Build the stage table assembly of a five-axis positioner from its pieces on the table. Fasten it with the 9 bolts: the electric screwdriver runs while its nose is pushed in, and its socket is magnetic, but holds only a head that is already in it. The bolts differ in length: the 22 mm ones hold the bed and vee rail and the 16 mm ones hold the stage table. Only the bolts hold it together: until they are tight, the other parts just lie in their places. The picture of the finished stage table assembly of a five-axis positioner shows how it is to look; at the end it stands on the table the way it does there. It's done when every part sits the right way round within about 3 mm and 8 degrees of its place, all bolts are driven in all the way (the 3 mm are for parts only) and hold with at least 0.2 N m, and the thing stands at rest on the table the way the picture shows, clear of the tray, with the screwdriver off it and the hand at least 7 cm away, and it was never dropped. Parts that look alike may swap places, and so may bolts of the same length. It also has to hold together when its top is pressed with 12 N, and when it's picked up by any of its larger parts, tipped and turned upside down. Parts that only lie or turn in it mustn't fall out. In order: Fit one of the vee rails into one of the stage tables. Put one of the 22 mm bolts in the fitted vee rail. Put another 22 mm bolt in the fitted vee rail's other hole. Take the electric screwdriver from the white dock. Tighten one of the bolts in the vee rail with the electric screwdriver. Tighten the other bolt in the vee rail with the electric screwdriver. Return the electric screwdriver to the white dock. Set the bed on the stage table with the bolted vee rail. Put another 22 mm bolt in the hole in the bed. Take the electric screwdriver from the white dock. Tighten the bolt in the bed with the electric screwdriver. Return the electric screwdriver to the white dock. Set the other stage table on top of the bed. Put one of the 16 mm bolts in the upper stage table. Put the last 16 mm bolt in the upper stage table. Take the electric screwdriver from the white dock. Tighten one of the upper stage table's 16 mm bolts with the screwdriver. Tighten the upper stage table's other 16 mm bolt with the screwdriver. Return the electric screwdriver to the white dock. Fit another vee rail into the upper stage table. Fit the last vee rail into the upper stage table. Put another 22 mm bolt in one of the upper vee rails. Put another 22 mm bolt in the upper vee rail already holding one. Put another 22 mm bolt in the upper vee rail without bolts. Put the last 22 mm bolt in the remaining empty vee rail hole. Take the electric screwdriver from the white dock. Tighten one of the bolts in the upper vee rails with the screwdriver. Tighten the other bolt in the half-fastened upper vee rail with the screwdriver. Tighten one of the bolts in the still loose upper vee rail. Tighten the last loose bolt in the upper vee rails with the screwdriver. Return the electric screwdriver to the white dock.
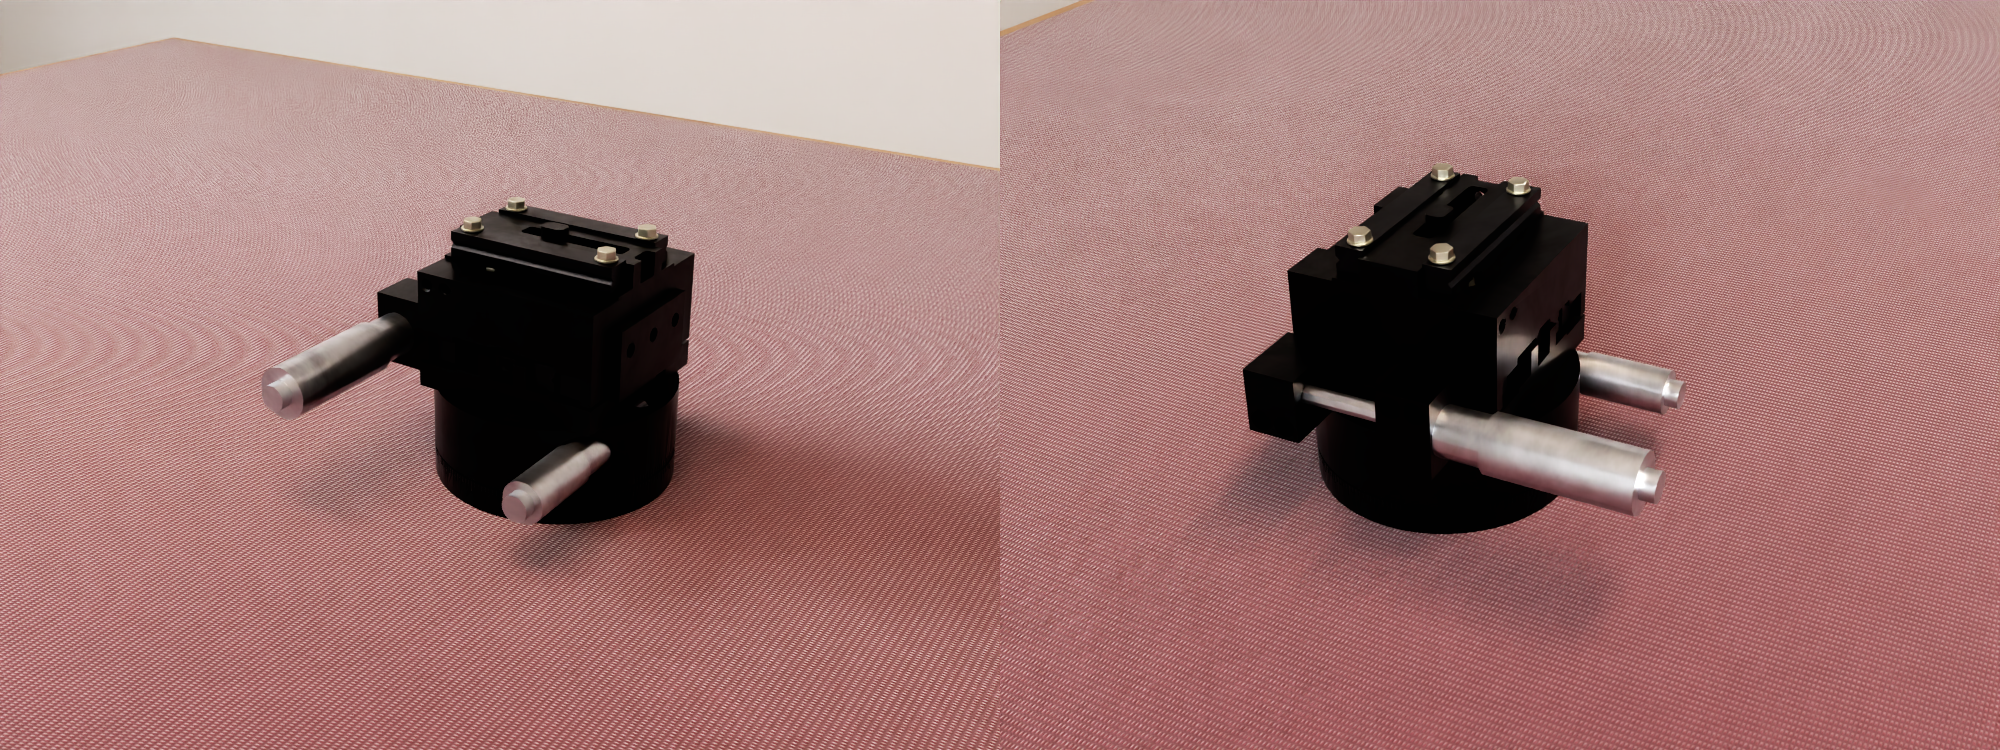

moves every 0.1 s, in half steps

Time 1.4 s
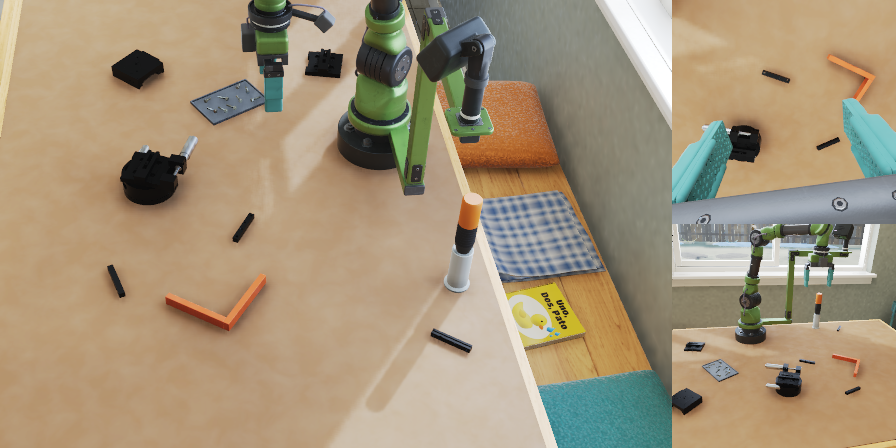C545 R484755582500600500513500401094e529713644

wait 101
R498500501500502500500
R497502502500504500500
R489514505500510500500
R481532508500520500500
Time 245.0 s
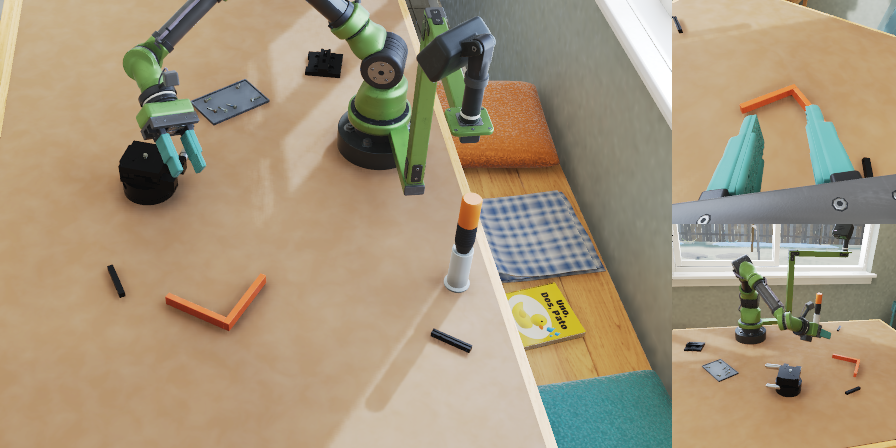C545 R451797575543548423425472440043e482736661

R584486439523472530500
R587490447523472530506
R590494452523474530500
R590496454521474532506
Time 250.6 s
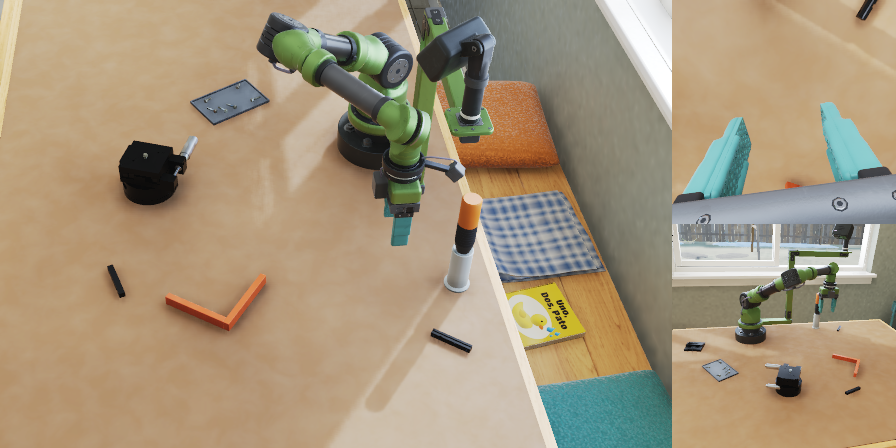C545 R540805552500600500513500401060e489749611

R529502504
R546502508e515504480
R559502509
R563504508
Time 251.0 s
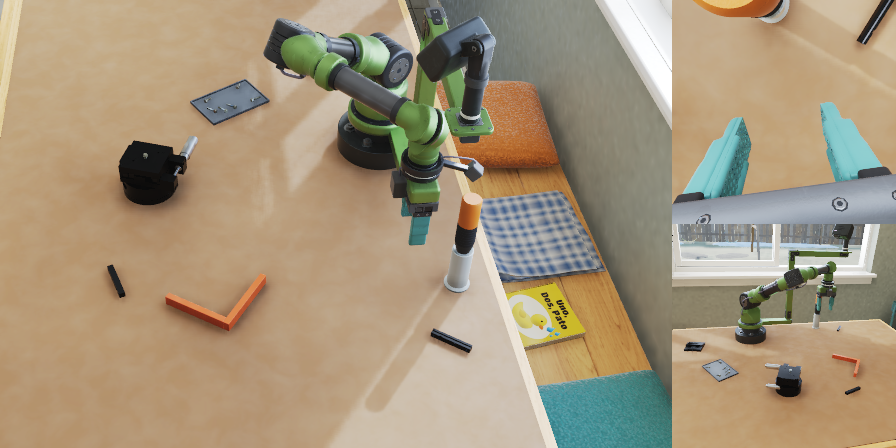C545 R549806554500600500513500401060e492749607

R563504508
R563502508e532506472
R559500509
R550500507
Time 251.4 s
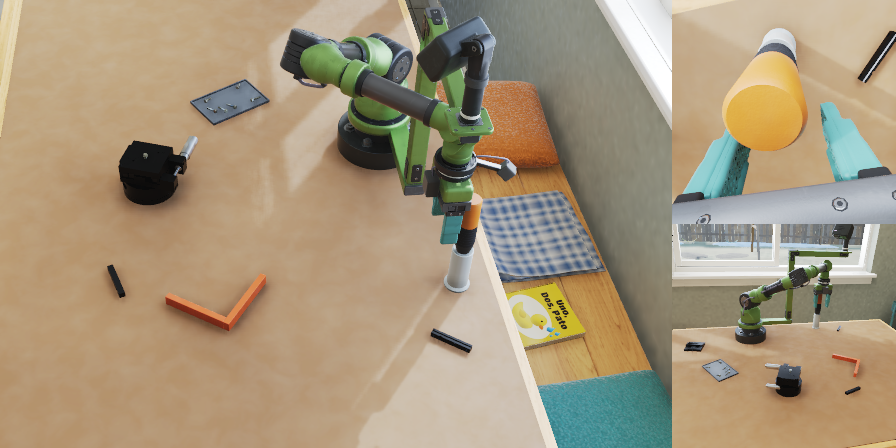C545 R562806555500600501513501401060e499750601

R541500504
R536500503
R528502503
R518502502
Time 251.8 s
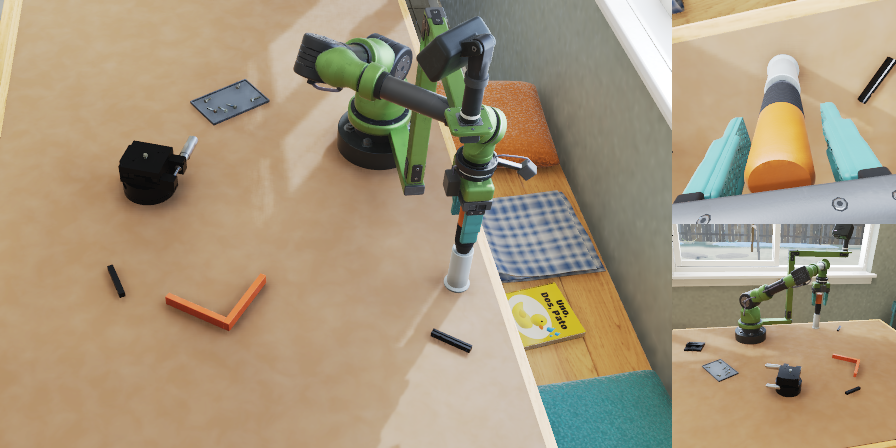C545 R570806556500600500513500401060e505749598

R511500502
hold
hold
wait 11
R500502500
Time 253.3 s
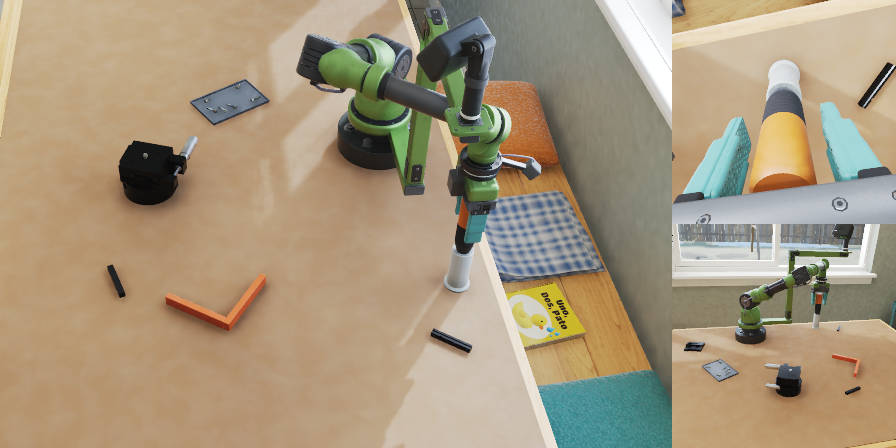C545 R572806556500600500513500401060e506749597

R500504500
R498508501e492512496
R498510501
R500512500499500498500
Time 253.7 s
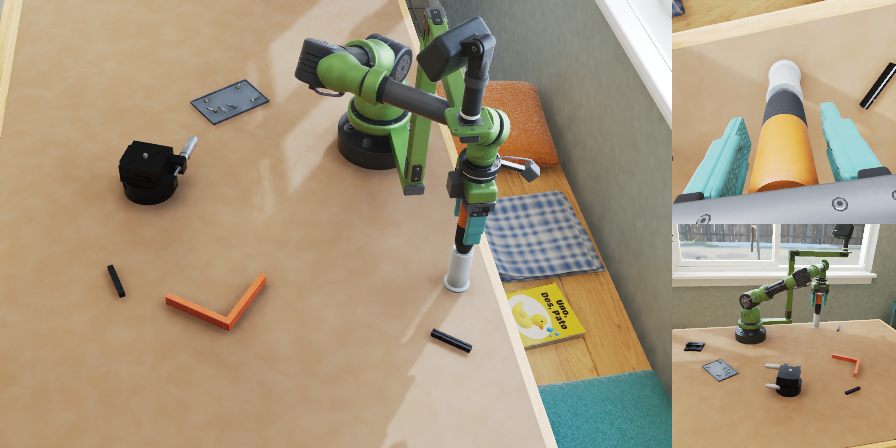C545 R571808557500600500513500401060e505751596

R500510500
R500508500
R500504500
R500502500
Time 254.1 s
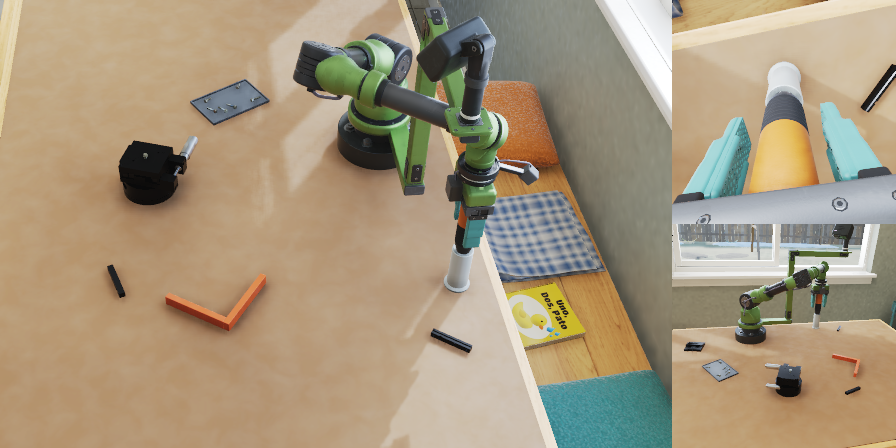C545 R571810557501600500513500401060e504752596

R500500500500500500460
R500500500500500500460
R500500500500500500460
hold
R500500500500500500460
